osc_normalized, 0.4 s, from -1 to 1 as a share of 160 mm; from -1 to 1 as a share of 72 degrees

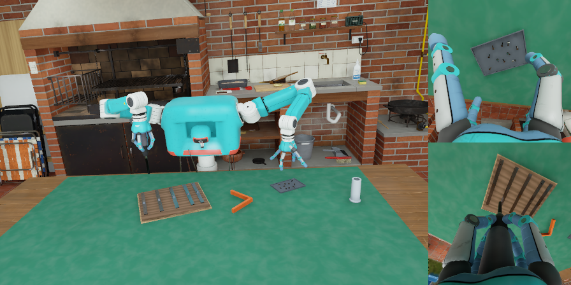R 503 -184 1061, 0 0 -100, 0 100 0, 22, tips 0 -17 123, 16 0 123, 0 19 122, -20 0 123. L 290 461 876, 0 0 -100, 84 -54 0, 109, tips 0 61 123, 95 0 110, 0 -61 123, -93 0 111. Base. Camera 1813 335 1543, -93 -14 -33, -13 99 -7

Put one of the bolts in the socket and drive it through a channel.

[0.000, 0.000, 0.000, 0.000, 0.000, 0.000, 0.88, 0.000, 0.000, 0.000, 0.000, 0.000, 0.000, 0.000, 0.000, 0.000, 0.000, 0.000, 0.000, 0.029, 0.053, -0.099, 0.002, -0.001, 0.566, -0.35, 0.000, -0.042, 0.001, 0.000, 0.000, 0.000, 0.000, 0.090, 0.000, 0.000, 0.000, 0.000, 0.000, 0.000, 0.000]
